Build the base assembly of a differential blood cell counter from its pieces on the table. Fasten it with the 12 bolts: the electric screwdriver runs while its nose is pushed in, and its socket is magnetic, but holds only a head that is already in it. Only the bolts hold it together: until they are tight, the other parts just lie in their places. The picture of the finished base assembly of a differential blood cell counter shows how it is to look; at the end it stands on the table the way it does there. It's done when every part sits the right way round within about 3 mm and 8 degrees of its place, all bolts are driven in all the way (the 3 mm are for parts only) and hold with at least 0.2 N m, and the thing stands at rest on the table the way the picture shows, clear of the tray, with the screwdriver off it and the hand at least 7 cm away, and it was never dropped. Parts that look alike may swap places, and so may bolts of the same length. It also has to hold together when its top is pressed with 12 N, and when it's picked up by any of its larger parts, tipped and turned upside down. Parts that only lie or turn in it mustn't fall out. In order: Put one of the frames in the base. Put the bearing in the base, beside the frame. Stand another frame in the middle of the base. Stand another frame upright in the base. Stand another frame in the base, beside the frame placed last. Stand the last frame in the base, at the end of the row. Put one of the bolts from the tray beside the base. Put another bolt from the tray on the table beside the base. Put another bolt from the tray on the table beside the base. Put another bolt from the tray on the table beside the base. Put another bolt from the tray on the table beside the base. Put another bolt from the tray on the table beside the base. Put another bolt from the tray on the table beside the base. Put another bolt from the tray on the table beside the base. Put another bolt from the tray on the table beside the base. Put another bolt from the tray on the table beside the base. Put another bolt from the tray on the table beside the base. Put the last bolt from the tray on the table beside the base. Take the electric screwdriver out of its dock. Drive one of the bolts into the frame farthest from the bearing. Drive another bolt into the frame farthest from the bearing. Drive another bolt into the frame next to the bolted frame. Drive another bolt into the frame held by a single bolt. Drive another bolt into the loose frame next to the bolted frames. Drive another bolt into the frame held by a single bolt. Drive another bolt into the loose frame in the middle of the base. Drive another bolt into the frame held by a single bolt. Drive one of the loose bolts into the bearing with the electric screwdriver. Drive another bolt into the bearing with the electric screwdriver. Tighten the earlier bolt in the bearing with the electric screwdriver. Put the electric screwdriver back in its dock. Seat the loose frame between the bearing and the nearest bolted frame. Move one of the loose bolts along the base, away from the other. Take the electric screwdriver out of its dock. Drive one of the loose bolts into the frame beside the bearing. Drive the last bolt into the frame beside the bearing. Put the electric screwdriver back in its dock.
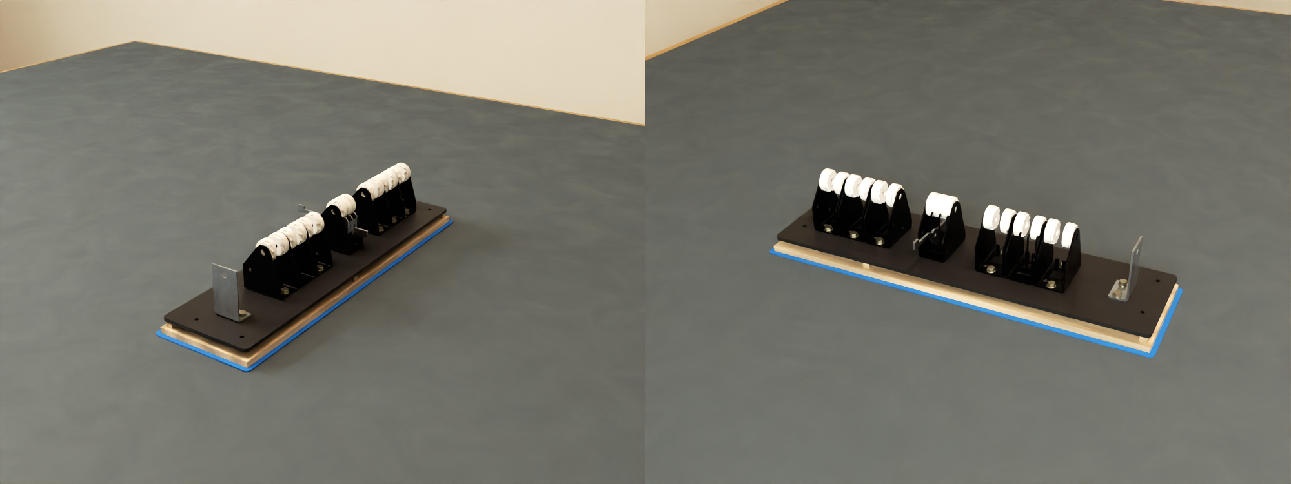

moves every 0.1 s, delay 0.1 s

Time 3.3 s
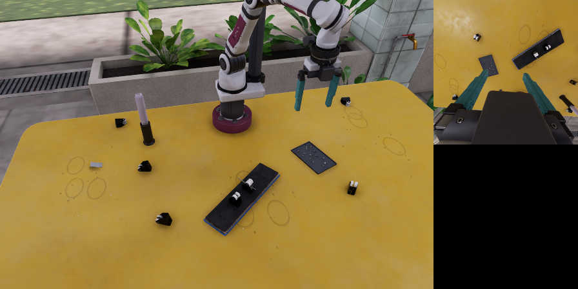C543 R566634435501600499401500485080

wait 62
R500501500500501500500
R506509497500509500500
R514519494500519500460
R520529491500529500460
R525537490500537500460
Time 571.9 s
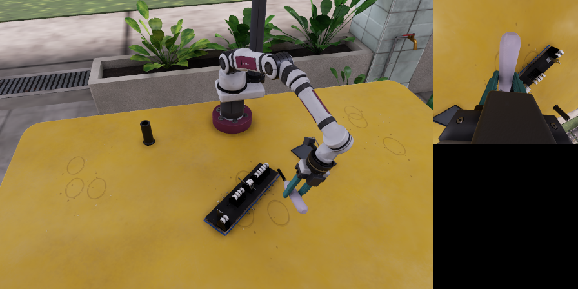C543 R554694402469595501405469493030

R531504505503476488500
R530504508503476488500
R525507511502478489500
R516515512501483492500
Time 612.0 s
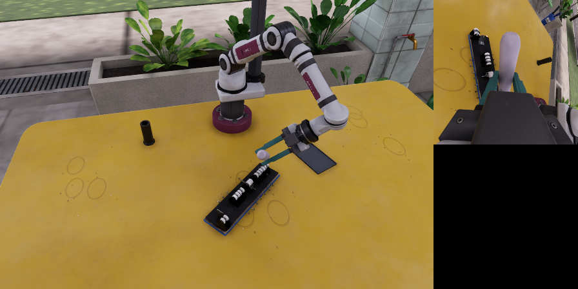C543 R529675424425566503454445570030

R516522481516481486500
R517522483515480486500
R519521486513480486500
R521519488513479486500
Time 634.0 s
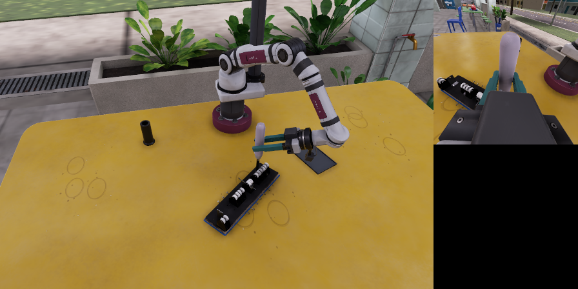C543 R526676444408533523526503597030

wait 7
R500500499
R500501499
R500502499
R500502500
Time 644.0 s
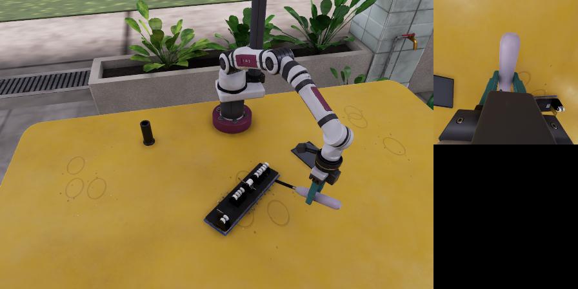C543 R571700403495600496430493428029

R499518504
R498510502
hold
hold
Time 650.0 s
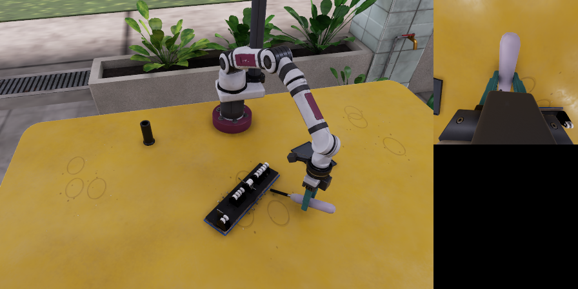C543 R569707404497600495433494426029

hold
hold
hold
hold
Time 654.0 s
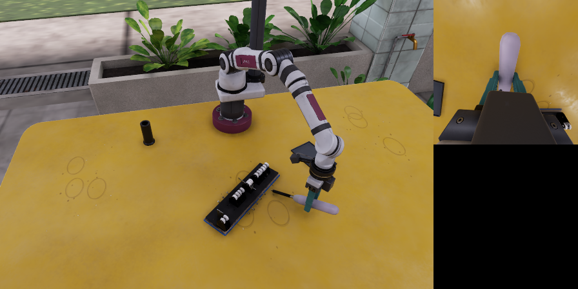C543 R570707403498600494433494426029

hold
hold
hold
hold
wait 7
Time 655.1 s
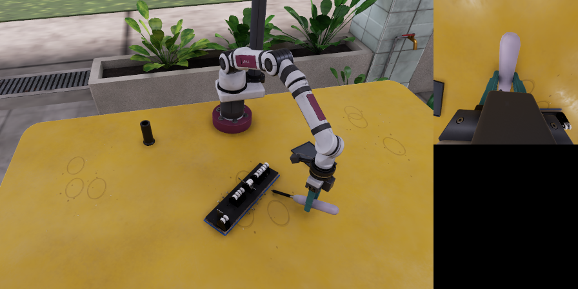C543 R570707403498600494433494426029

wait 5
R500495499
R500489499
R499485499
R499483499
R496486496500505503500
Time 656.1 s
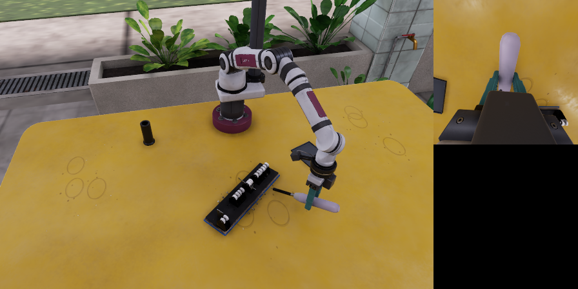C543 R570703403498600494433494426029

R492490492500512506500
R488496490499517508500
R483500488497521510500
R480500488496523511500
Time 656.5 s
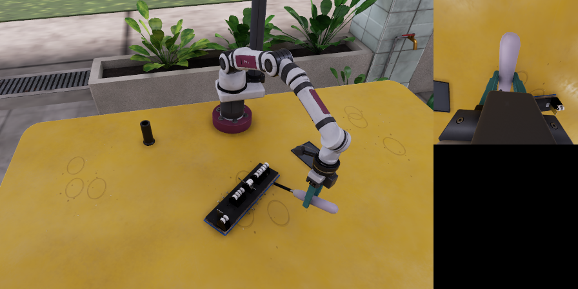C543 R566699399487599495420487441029

R478499489495524511500
R476498490494524512500
R475495492493523512500
R475492496492523512500
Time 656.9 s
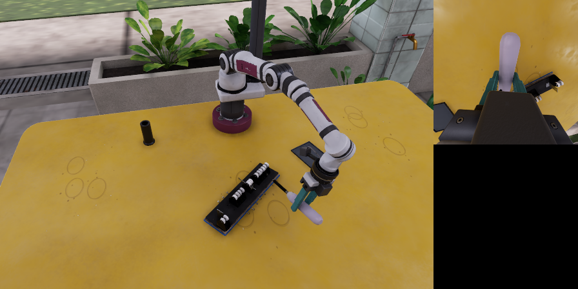C543 R557699395471596496409471470029

R475490500492522512500
R476488503491521513500
R477486506490521513500
R477483509488521513500
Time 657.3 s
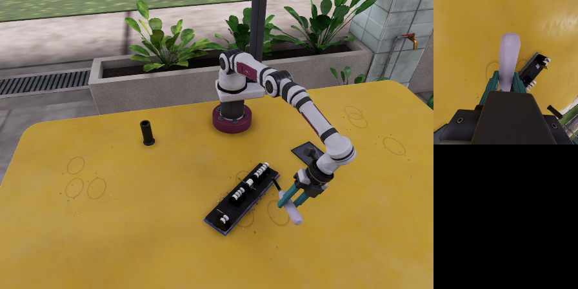C543 R545695394454589498412454507029

R478481511488521513500
R481480514487520513500
R483479517486519513500
R487477519486518513500
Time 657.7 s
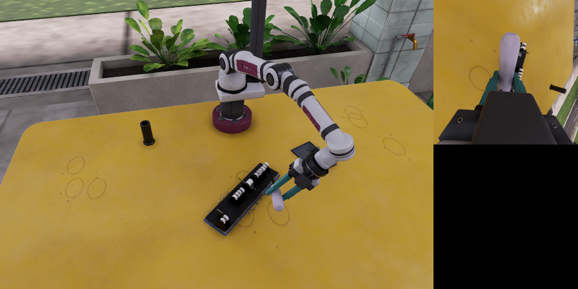C543 R535686399435576499432443547029

R491477520485518512500
R493477522484517513500
R494477524483516513500
R498478526483516513500
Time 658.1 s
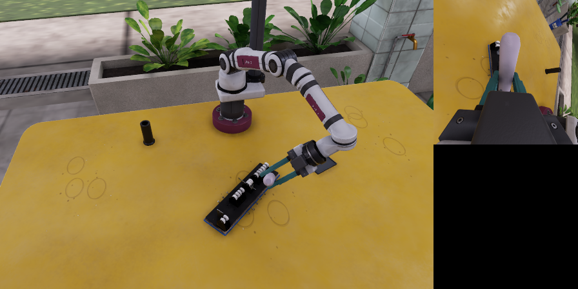C543 R531677407424565500455447572029

R501479528482515513500
R504481529481514513500
R506483529481513513500
R508485530481512514500
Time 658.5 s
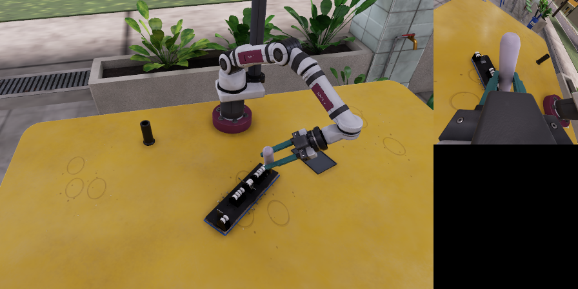C543 R531667420412547502485468594029

R510487532481511514500
R508495528483508511500
R505506523486506509500
R502514516492504506500
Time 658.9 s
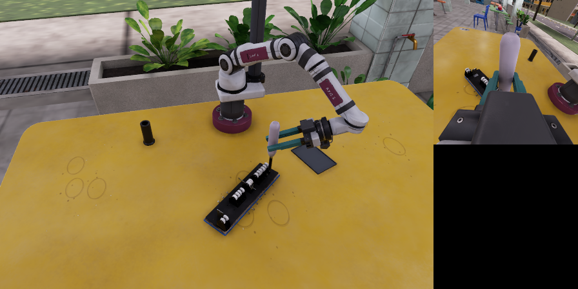C543 R534663432405532504502495600029

R499518509
R498517504
R497514502
R498510501
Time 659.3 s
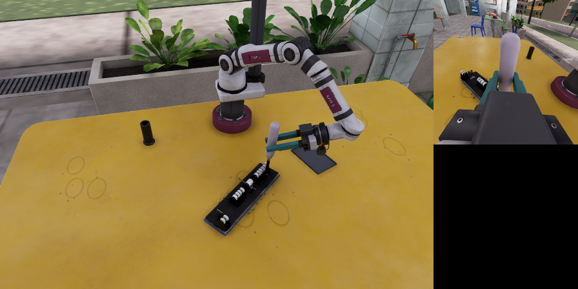C543 R534670436404528505505500600029

R499507501
hold
hold
hold
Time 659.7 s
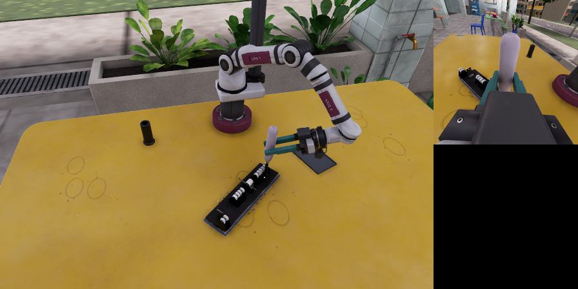C543 R533673436404528505505499600029

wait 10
R500500500
hold
hold
hold
hold
hold
hold
hold
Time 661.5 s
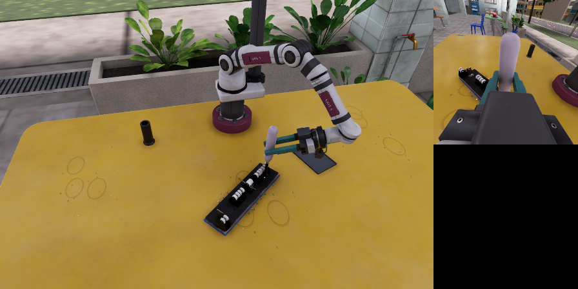C543 R533673436404528505505499600029

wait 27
R498500501
R496501501
R497502500
hold
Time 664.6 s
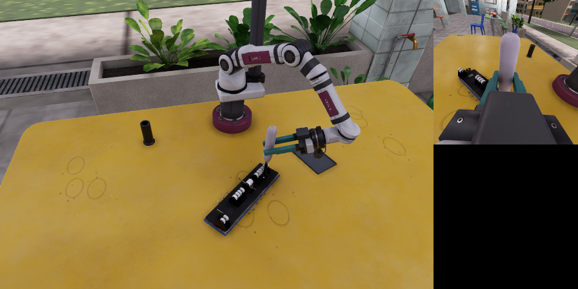C543 R532673437404528505505499600029

hold
R500500500
R500501500
R500501500
R500501500
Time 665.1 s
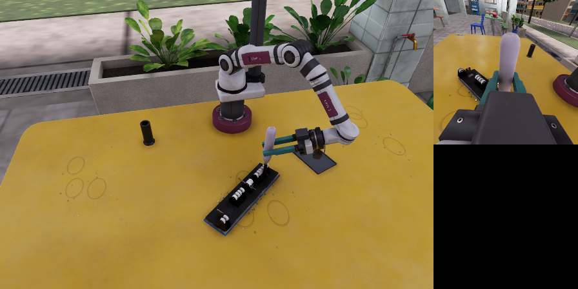C543 R532674437404528505505499600029

R500501500
R500501500
R500501500
hold
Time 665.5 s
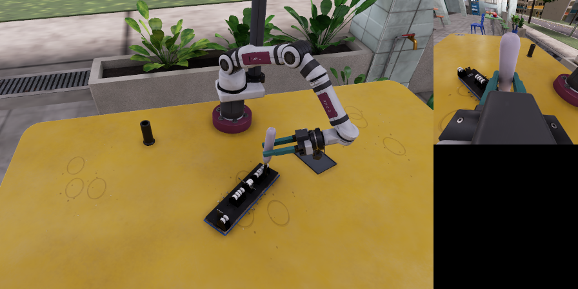C543 R532675436404528505505499600029

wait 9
R500500500
hold
R500501500
hold
R501500500
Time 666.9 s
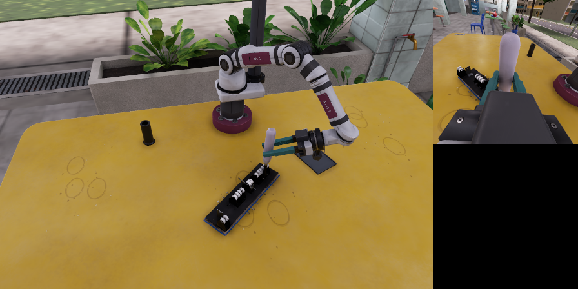C543 R532675437404528505505499600029

hold
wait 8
R500500500
R499501500
hold
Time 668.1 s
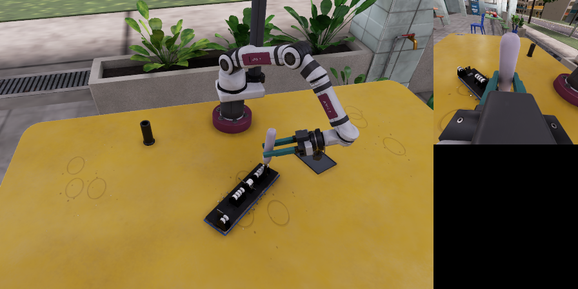C543 R532676437404528505505499600029

R499501501
hold
hold
hold
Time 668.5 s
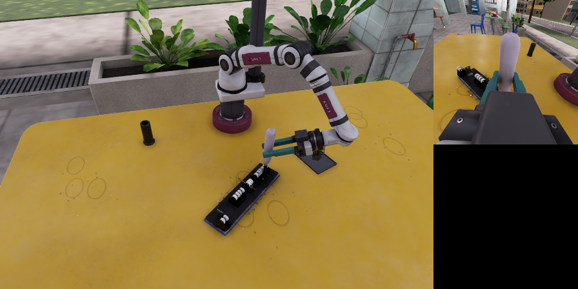C543 R532676437404528505505500600029

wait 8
R500501499
R500502499
hold
R500502500
hold
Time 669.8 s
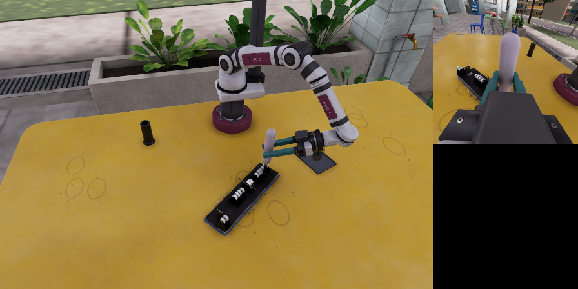C543 R532676437404528505505499600029

hold
hold
hold
hold
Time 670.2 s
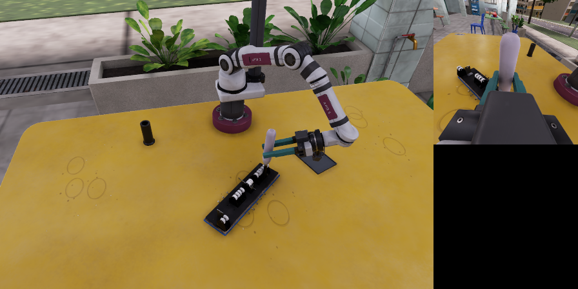C543 R532676437404528505505499600029

hold
hold
hold
hold
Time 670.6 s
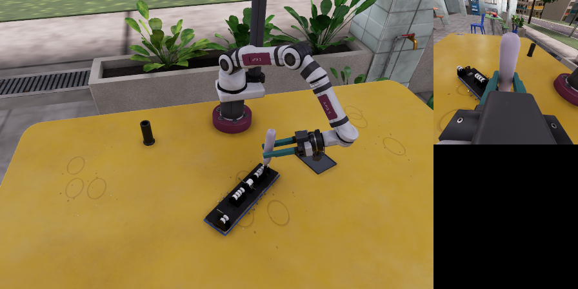C543 R532676436404528505505499600029

hold
R500502500
R500503500
hold
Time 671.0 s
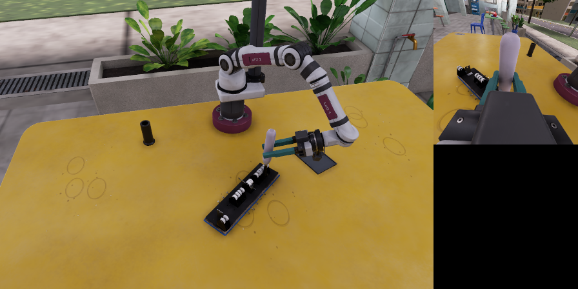C543 R532676437404528505505499600029

R499502500
R499502500
hold
hold
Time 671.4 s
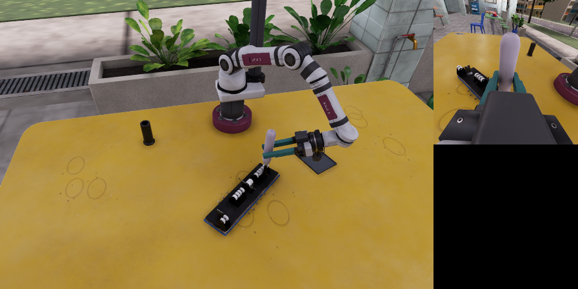C543 R532677437404528505505499600029

R499502500
hold
hold
R499502500
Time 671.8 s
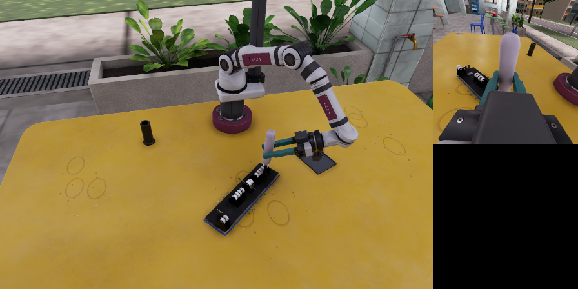C543 R532677437404528505505499600029

hold
hold
R500502500
hold
